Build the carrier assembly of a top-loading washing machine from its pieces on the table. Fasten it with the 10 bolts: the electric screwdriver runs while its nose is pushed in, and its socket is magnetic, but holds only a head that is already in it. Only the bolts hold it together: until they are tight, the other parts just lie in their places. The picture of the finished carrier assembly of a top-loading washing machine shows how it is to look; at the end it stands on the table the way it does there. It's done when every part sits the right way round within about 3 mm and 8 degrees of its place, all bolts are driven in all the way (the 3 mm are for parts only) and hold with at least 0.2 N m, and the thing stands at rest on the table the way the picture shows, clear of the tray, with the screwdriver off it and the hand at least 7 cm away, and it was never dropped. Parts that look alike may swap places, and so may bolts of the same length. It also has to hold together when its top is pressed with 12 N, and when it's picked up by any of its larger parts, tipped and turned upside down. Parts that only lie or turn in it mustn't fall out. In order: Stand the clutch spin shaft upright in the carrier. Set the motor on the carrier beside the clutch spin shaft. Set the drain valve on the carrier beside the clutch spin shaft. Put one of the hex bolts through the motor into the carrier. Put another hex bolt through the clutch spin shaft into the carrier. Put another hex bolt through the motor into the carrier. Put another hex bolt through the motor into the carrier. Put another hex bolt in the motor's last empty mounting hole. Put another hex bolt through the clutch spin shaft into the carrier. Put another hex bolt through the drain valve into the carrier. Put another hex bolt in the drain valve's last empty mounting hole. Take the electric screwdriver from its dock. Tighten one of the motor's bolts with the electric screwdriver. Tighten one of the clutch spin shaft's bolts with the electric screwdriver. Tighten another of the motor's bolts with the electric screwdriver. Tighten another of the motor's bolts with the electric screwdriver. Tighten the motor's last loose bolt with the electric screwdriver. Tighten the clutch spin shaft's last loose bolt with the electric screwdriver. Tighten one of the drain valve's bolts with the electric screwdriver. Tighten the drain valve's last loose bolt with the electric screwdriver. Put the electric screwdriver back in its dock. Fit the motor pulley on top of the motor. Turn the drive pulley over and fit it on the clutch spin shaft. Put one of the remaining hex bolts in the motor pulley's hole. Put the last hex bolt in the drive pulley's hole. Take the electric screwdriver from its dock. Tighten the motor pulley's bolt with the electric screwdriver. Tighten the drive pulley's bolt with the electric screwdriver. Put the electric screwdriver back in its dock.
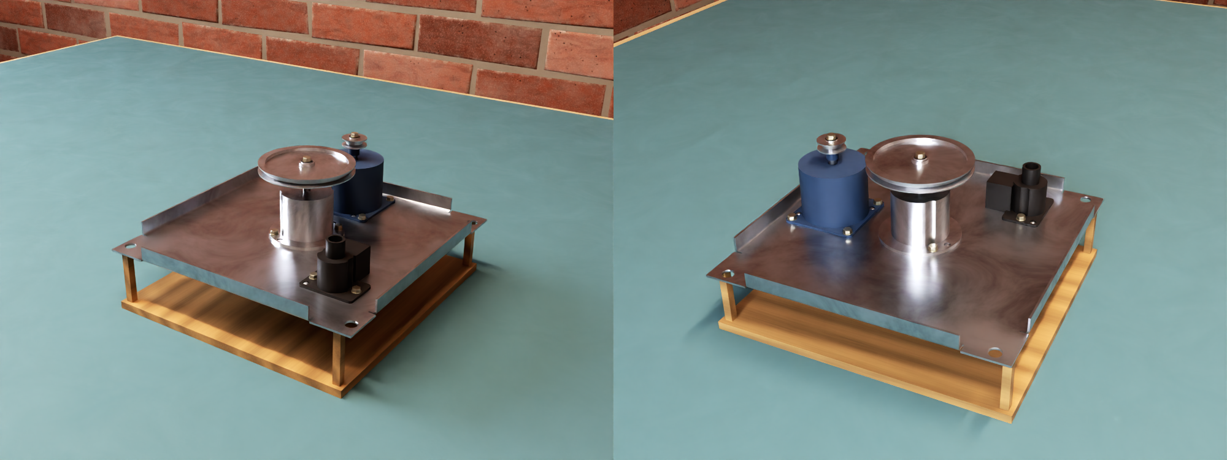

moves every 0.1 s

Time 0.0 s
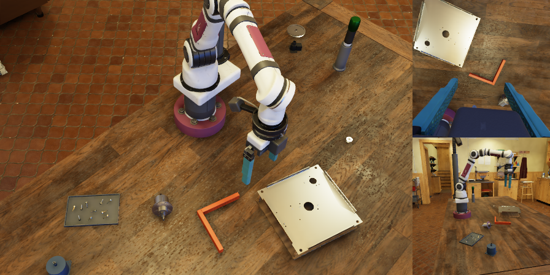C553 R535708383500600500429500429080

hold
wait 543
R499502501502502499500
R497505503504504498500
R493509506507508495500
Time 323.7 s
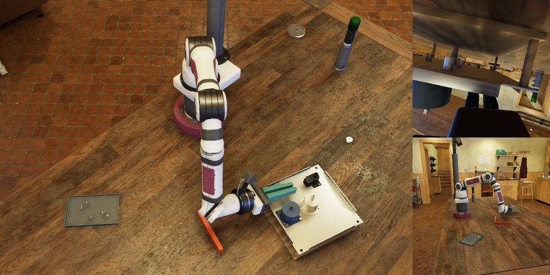C553 R567762405589524539456516589006

R495497494469489505500
R494499493465487505500
R494499492464484506500
R494500492465482506500
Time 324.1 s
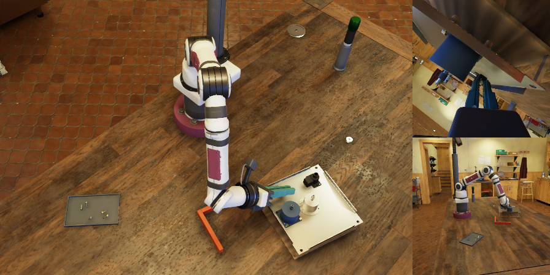C553 R565762403581545538443546568006

R493500492466480507500
R493499492467478507500
R492499492469476508500
R492499491471474509500
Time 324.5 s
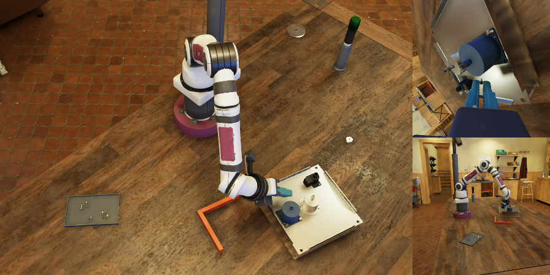C553 R561762399562572530422562512006

R492498491473473510500
R491498491474471511500
R491498491476470511500
R491497491479468512500
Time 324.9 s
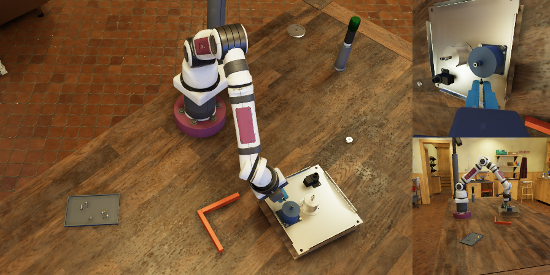C553 R557761395540590520421544457006

R491497491481468513500
R491497492483468514500
R492497492485469514500
R494499492489472513500
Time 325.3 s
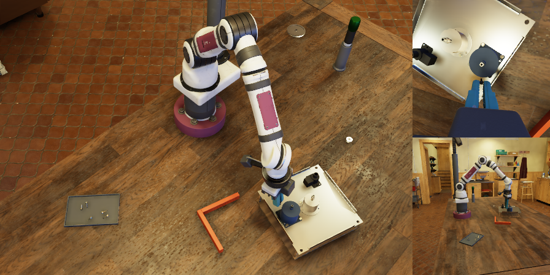C553 R554760392514599509446515417006

R496502493492477511500
R497504495494484508500
R499504497496490505500
R500504499498495503500
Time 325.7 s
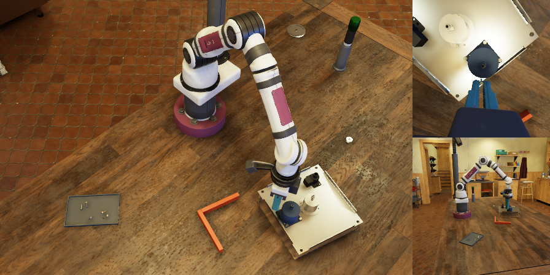C553 R552761389501600501468502405006

R501504499
R500504499
R500502500499500500500
hold
